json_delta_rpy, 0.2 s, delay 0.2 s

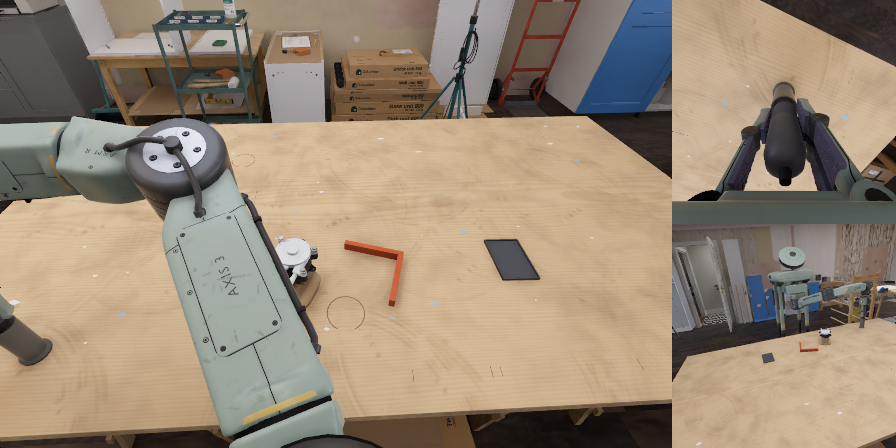R 525 507 127, 0 1 -100, -36 93 1, 31. Base. Camera 239 -3 556, 73 -3 -68, -4 -100 0

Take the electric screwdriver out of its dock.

{"arm": {"position": {"x": 0.0, "y": 0.1, "z": 6.5}, "grip": 0.12}}
